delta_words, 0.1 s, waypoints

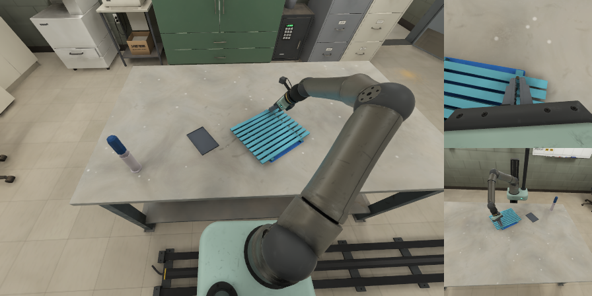R 264 626 693, -40 84 36, 66 0 75, 6. Base. Camera 671, 0 82 57, 100 0 0

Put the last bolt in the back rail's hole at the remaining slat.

R down 2 away 1 tipnear 1 ccw 1 close 6 B500500500
